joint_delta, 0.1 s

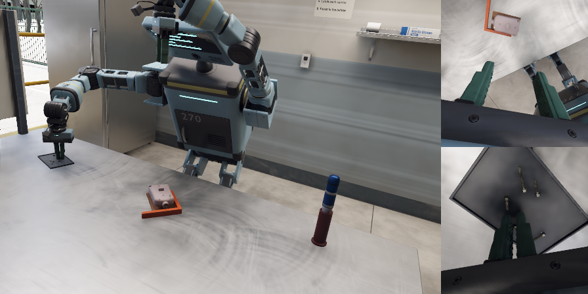R joints 116 87 -103 104 -95 76 -13, 402 -527 15, -4 -3 -100, 52 -85 0, 6. L joints 164 -3 -90 48 126 -116 -170, 477 -10 492, 0 0 -100, -76 -66 0, 53. Torso joints 354. Base. Camera 1410 498 603, -90 -28 -35, -33 94 10

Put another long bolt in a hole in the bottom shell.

R501501502502500504501494 B500500500
